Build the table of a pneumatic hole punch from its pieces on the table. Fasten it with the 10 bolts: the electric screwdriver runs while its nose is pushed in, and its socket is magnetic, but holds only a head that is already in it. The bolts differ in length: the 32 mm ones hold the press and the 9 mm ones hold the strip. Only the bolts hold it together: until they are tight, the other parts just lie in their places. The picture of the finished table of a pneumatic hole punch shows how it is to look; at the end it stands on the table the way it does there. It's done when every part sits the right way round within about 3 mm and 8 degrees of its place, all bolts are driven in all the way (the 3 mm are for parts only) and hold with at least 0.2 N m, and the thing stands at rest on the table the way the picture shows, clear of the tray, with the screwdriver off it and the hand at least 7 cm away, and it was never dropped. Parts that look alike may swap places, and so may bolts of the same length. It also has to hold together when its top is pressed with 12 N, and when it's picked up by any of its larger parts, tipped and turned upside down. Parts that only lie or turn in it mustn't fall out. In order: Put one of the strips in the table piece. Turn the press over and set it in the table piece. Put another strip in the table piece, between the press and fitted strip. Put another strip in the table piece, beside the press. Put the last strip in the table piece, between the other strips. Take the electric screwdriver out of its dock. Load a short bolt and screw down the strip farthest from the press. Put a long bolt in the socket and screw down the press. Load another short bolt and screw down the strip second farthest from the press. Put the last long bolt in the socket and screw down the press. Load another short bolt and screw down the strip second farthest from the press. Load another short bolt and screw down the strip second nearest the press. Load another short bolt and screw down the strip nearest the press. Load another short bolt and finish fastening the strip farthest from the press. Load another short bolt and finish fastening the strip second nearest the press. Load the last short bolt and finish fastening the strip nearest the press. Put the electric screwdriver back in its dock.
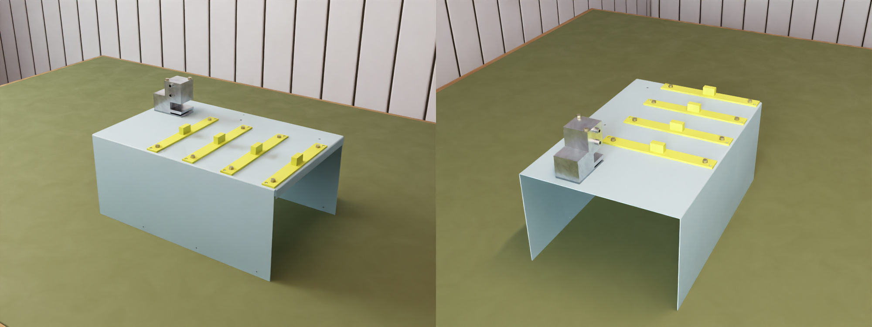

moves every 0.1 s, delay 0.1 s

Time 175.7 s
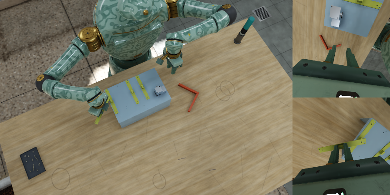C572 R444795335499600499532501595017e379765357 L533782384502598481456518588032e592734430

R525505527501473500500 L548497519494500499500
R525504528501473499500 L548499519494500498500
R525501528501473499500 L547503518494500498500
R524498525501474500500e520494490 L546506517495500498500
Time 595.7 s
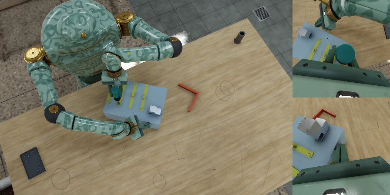C572 R501812316566571525535500406002e395762320 L463771344498588453400496498033e529745394

L499507493505501499500
L496507494505501497500
L495508495505500496500
L493508497503500495500
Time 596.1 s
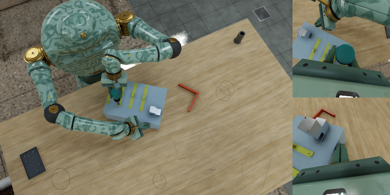C572 R501812316566571524535500406002e395762320 L462771342499589455400498498033e527744392

L493508500502501494500
L495508502501501495500
L497508502500501496500
L498508500501501497500
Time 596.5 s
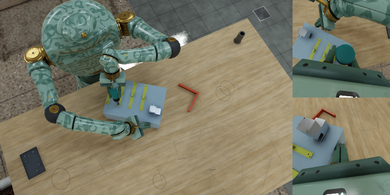C572 R502812316566571525535500406002e395762320 L462771343501589454400500497033e526742392

L498507498
L498505498502501497500
L498503498
L497501498
